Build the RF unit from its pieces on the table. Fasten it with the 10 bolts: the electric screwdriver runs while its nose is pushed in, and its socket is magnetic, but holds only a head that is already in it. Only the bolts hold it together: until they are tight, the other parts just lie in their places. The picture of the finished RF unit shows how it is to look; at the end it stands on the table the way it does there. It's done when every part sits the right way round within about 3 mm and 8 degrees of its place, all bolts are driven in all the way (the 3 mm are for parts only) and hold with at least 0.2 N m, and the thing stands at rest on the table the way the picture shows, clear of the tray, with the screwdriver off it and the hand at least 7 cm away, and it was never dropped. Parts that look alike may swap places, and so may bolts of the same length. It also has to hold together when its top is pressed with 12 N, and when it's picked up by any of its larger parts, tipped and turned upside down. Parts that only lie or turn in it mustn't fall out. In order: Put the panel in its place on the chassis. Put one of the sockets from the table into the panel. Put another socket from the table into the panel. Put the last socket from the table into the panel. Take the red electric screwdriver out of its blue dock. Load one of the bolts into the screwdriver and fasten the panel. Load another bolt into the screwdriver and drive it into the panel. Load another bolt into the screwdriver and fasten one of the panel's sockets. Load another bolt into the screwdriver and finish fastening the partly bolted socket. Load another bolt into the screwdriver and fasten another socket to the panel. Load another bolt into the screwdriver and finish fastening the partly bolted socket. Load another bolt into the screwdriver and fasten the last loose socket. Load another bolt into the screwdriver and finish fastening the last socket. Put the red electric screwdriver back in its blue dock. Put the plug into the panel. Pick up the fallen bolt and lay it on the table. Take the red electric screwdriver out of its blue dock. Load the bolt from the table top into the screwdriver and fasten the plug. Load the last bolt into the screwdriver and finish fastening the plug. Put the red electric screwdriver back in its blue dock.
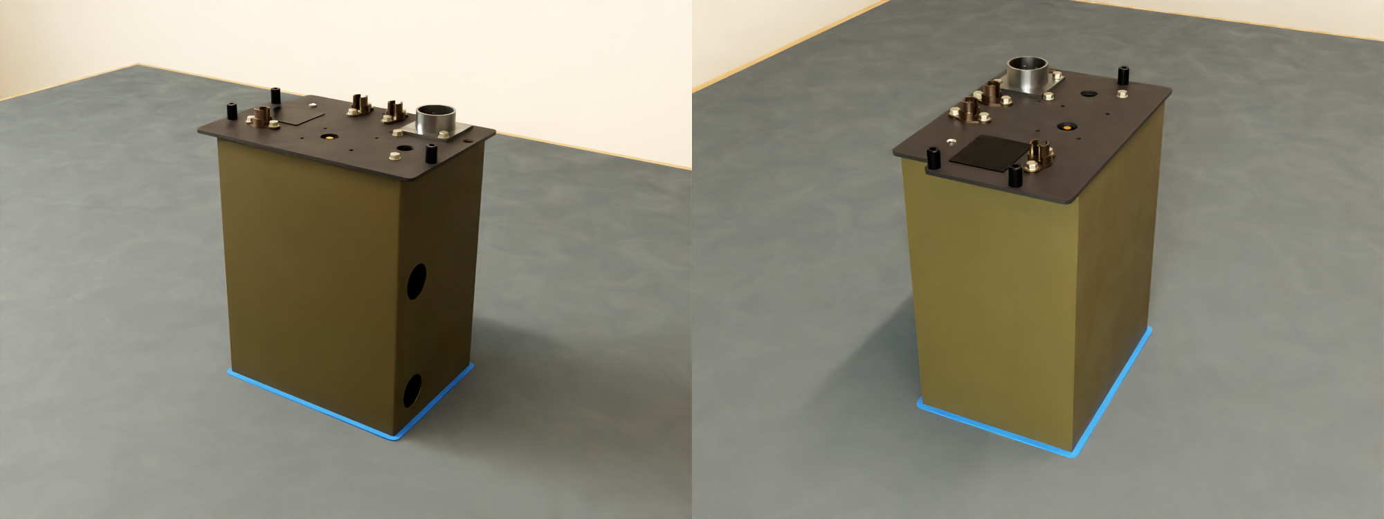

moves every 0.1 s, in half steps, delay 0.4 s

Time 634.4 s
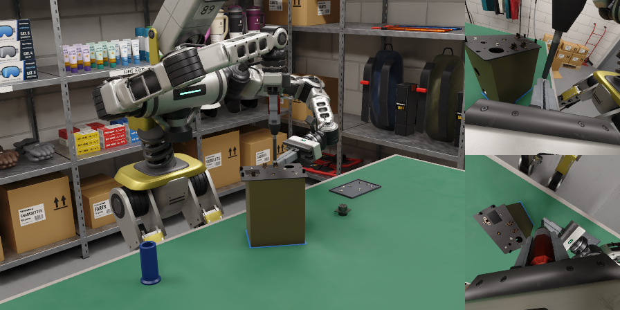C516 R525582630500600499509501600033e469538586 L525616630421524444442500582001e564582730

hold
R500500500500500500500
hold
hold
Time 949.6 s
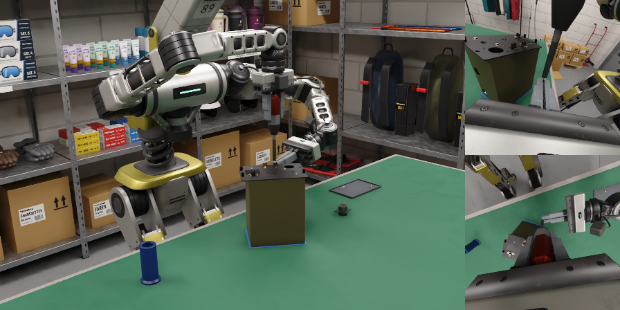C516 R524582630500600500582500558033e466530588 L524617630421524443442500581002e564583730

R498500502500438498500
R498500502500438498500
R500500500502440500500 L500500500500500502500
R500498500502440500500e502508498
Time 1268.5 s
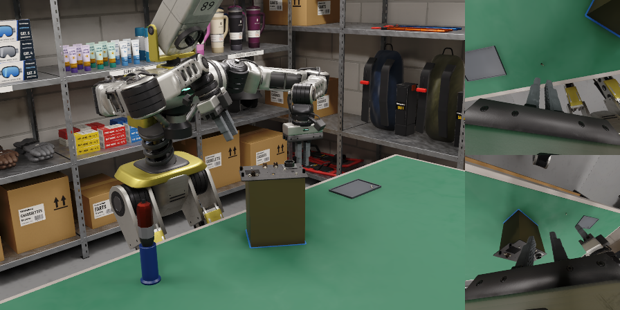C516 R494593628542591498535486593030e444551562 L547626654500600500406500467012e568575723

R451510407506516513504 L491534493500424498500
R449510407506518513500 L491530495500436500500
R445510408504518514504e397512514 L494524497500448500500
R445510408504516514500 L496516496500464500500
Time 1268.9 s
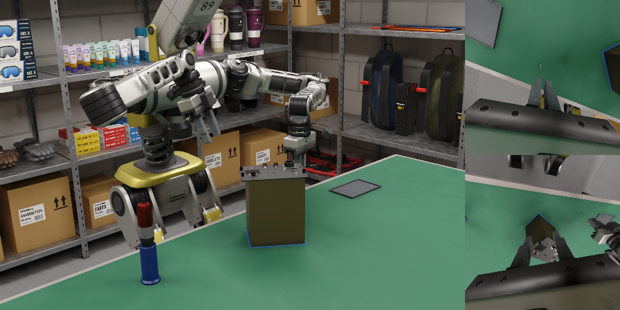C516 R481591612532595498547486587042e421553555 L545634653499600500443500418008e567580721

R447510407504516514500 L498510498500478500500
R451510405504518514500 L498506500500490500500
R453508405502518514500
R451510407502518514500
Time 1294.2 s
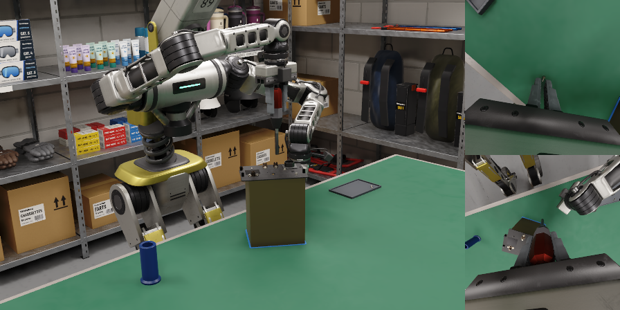C516 R526577628500600499581500559033e467530588 L545655654500600500480500402008e565586722

hold
hold
hold
L500502500500500500492
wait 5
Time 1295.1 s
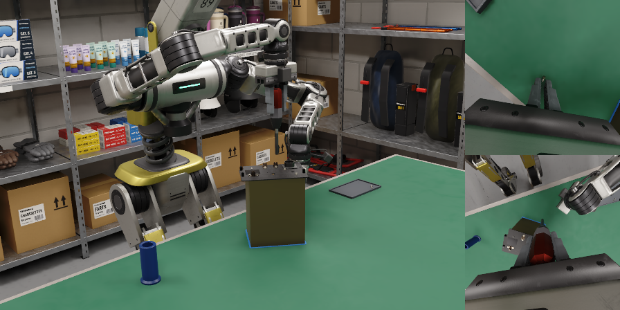C516 R526577628500600499581500559033e467530588 L545655654500600500480500402002e565586722

hold
L500498502
L502496502
L502490500
L502484500
L500484500
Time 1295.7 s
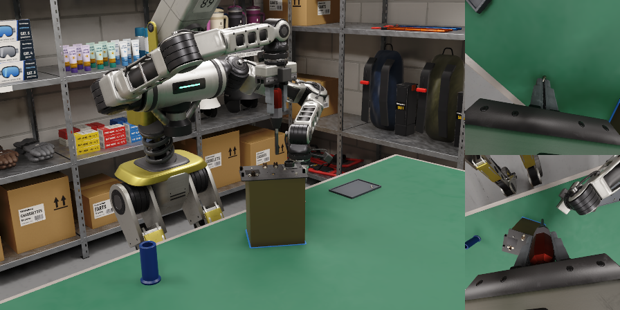C516 R526577628500600499581500559033e467530588 L545655653500600500480500402002e565586722

L500488500
L500492500
hold
hold
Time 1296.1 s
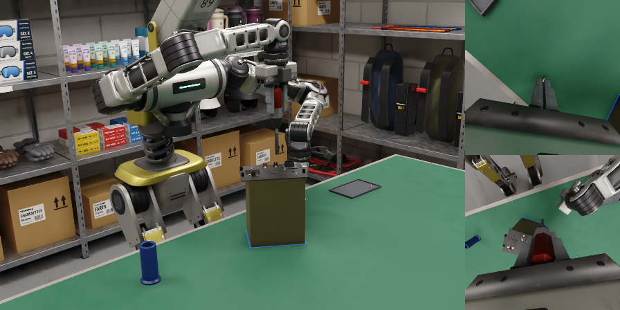C516 R526577628500600499581500559033e467530588 L546653654500600500480500402002e565585722

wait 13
L498498500
L498492500498504500500
L498484498496508502500
R500496498 L495476494493518507500
L493472491487530512500
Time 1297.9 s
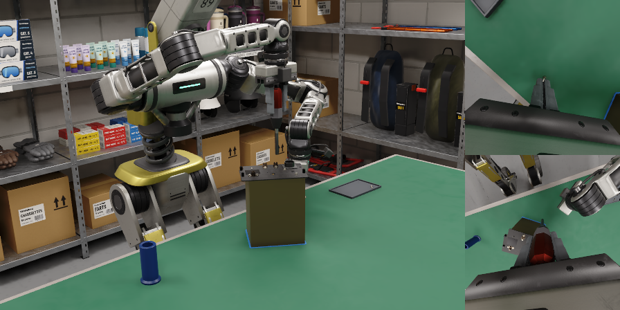C516 R526577628500600499581500559033e467530588 L546652654500600500480500402002e565585722

L488468485480544516500
L484464480474554521500
L481464476466564522500
L481466476458570521500
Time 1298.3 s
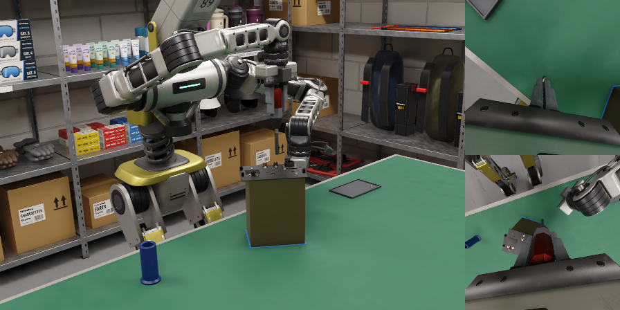C516 R526577628500600499581500559033e467530588 L545649653498600497473496404002e565583724

L481466478454570517500
L483466476449568514500
L481466476445566510500
L481464478441564509500
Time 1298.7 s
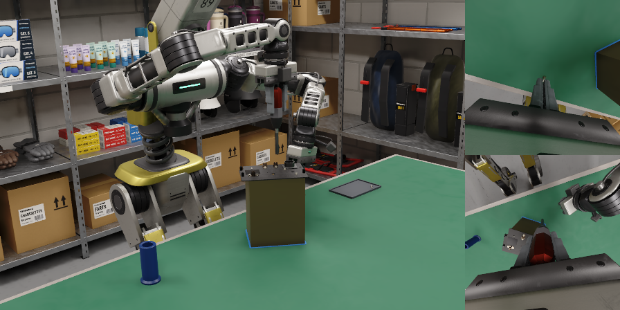C516 R526577628500600499581500559033e467529588 L542642650483597485446478419002e565578729

L481464478436560505500
L481464478432556504500
L481460478428550500500
L481458478425546498500
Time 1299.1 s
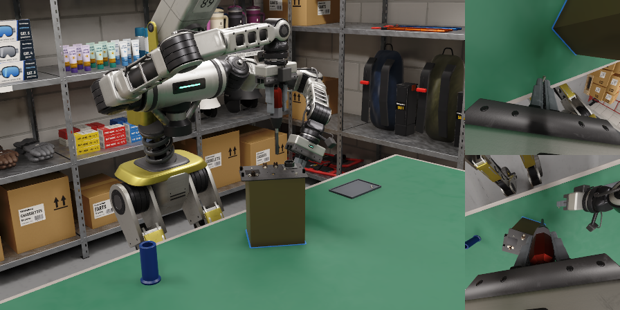C516 R526577628500600499581500559033e467529588 L538635645459585467420449468002e563575734

L482460480425540496500
L480464480425534494500
L482470480433526494500e497524492
L484478480445520496500
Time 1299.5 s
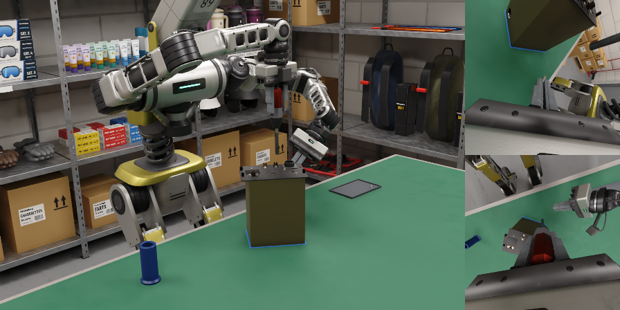C516 R526577628500600499581500559033e467529588 L534626639437561452423448537002e562576736

L482486482461514496500
L482492484473508497500
R500498500 L483498488486504498500
L485504492
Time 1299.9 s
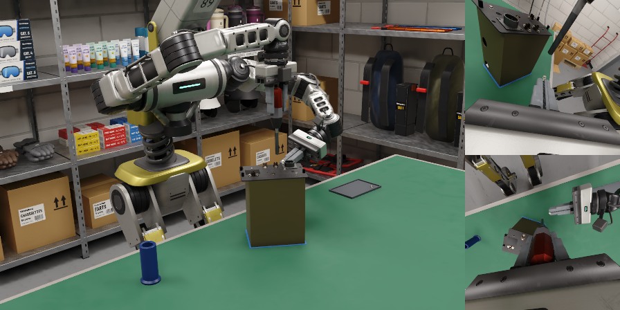C516 R526577628500600499581500559033e467529588 L530618635425535444436482574002e561581735

L487504493
L491502495
hold
hold
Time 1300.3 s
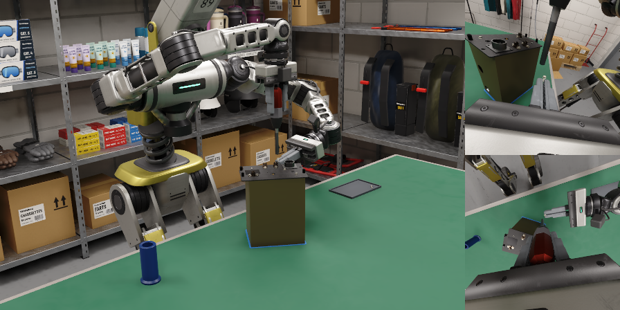C516 R526577628500600499581500559033e467529588 L527616632421524443441499581002e560586732

hold
hold
hold
hold
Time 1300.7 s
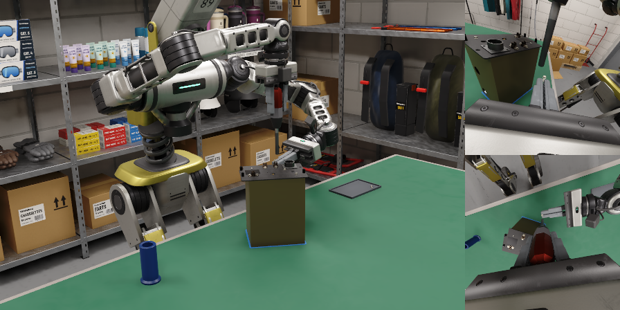C516 R526577628500600499581500559033e467530588 L525617630421524443441500581002e560587732

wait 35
R500500500
R496504502
R495508507
R495514511
R495516513
R497514506
R496508502 L500498500
R498504500
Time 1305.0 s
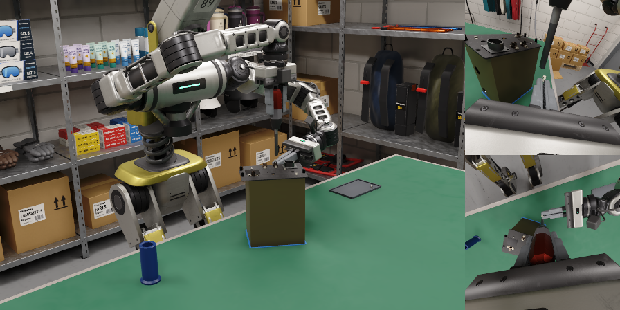C516 R526578628500600499581500559033e467530587 L525617630421524443441500581002e560587732

R500502500
hold
R500502502
hold
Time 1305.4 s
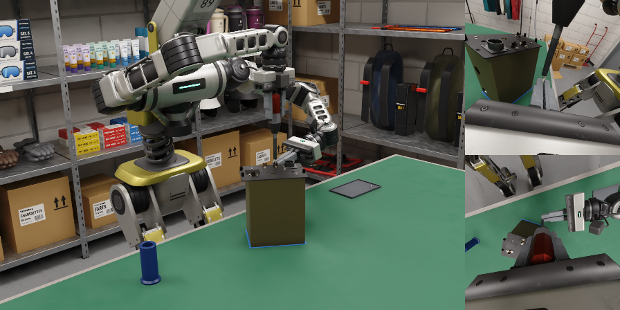C516 R525581630500600499581500559033e467531587 L525617630421524443441500581002e560587732

hold
R498500500
hold
R498500498 L500498500498500502500
